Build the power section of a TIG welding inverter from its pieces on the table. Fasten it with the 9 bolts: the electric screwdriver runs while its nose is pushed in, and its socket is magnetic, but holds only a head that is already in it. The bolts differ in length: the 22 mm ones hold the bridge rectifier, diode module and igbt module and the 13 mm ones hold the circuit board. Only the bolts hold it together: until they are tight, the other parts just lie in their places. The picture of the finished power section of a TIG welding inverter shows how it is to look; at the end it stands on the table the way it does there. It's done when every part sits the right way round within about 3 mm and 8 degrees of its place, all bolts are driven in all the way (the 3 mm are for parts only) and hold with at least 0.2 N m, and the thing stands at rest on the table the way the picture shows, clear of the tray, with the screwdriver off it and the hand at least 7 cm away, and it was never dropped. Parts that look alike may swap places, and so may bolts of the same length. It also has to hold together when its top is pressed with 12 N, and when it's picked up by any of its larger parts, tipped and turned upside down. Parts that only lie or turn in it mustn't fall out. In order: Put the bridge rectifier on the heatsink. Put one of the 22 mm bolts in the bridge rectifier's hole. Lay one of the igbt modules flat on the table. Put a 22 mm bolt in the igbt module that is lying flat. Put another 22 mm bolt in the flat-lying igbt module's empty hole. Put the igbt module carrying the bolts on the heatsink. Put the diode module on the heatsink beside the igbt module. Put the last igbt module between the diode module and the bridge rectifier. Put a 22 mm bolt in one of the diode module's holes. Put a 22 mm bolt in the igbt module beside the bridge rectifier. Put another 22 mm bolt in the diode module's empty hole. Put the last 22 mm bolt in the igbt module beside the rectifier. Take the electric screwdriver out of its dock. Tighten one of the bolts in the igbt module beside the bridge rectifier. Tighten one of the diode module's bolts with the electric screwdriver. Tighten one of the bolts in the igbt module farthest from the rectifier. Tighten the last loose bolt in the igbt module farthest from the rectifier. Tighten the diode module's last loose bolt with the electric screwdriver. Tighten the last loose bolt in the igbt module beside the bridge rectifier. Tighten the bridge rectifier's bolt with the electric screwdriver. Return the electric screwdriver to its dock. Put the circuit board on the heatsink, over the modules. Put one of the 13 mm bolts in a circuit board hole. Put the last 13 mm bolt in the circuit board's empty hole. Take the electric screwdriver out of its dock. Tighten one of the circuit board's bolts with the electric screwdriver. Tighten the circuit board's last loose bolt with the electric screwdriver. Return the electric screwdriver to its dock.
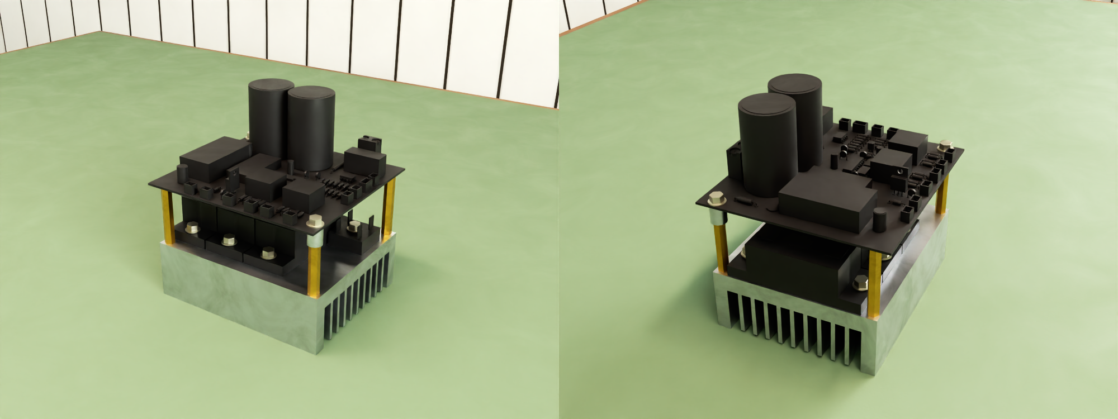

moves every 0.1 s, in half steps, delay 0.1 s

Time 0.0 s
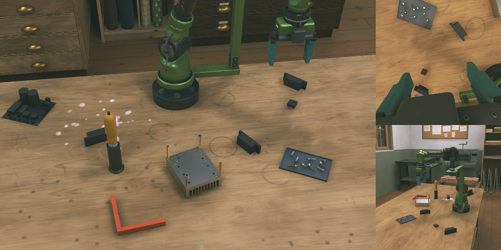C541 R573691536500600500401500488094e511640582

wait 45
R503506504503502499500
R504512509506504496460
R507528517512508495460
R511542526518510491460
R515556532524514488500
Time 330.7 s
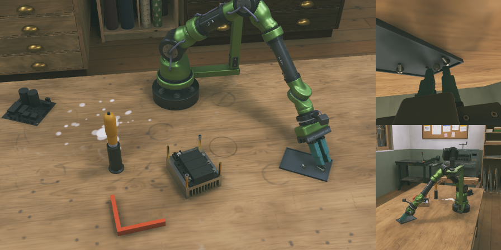C541 R606764505533575443587500550016e546664574

R503500504500528500500e500508482
R503502504500520500500
R500502500e497504487
R500504500
R500506500
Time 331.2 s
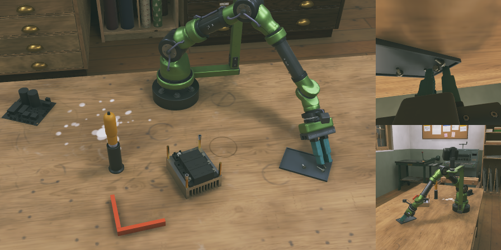C541 R606764505523575438594500535016e546666570

Re497504492
hold
hold
R500500500500500500484
hold
hold
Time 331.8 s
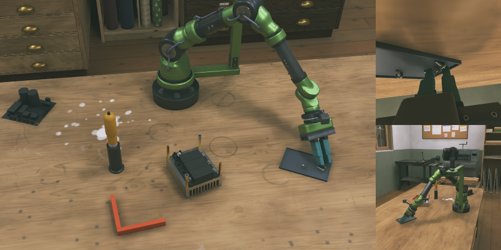C541 R606765505523575438594500535016e545666568

hold
hold
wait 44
R501498498
R501492498
R497478496503500499500e479488485
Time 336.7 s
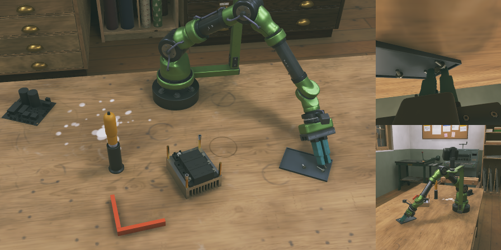C541 R606764505523575438594500535011e545666568

R489464495507502499500
R480450487514506498500
R472440481521508498500
R463436476527510496500
R456434475531514496500
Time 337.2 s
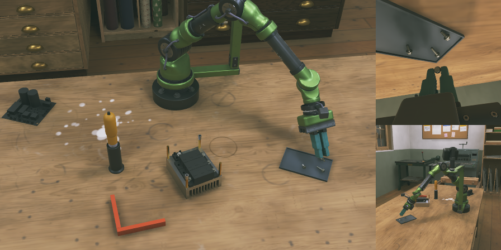C541 R601752502522582447595494530011e535660562

R450436474531516496500
R445442472531516496500
R441446470532518499500
R436448467531520500500
R432454470530522499500
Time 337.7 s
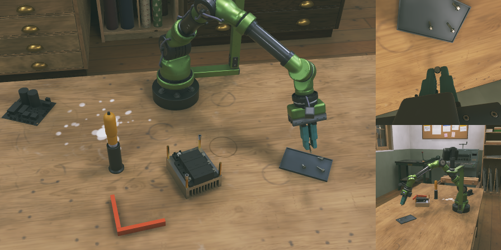C541 R587736494518594471598485511011e517654554

R427460472527524500500
R422468473523526503500
R419472474521528502500
R414476474520530501500
R408482478517532502500
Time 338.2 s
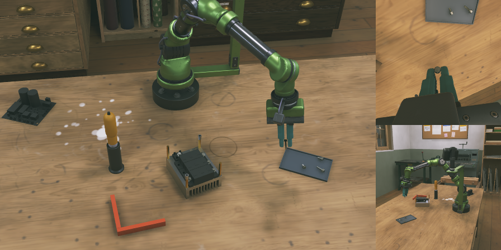C541 R566726487513599489597485483011e508654550

R406486481513534500500
R406486481513534497500
R407490484512534495500
R409492489511532492500
R412496493512532490500
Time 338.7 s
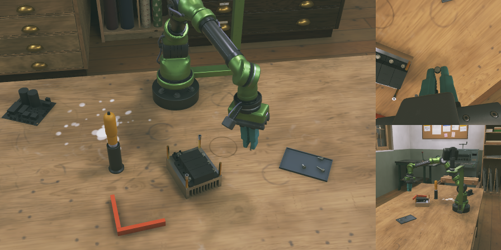C541 R541722482514599498587487452011e498651551

R417502496514530487500
R424508499514528485500
R430516505516526486500
R434524506517524484500
R437530508521522481500
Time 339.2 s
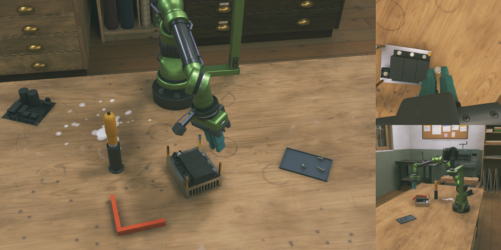C541 R519724481527596506569485429011e487650552

R444534509523522481500
R448538509523520481500
R451544513525518481500
R454548515527516482500
R459552515527514482500
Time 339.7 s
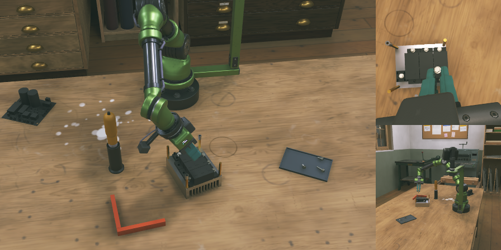C541 R505734484546587520551492414011e476656547

R464556513523512485500
R472554510517508489500
R483546507511504492500
R491534504506502496500
R496522500
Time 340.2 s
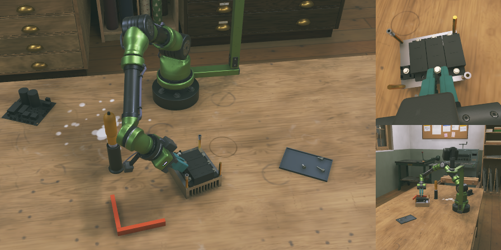C541 R497748487557576529544502410011e468666539

R498512499
hold
hold
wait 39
R500502500500502500500
R500506500
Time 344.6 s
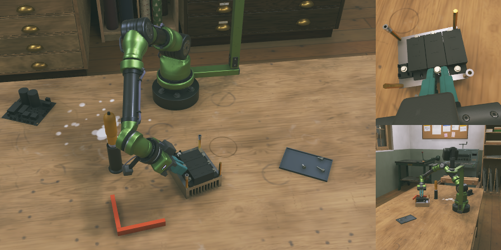C541 R497750487557576530543502410011e467668538

R497508501
R497510501
R500510500
R502510501
R502508501
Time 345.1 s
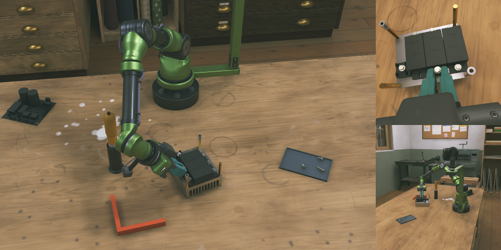C541 R497752487558576529543502410011e466669538

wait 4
R500500500500500500515
R500500500500500500505
hold
hold
hold
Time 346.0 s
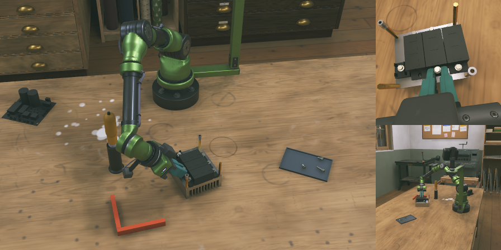C541 R497753487558576529543502410011e466669537

hold
hold
R498496499
R496488498
R493474496
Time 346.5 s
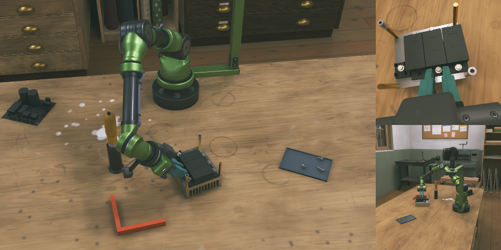C541 R497753487558576529543502410016e466669537

R489462495
R488460494
R488468496
R492480498
hold
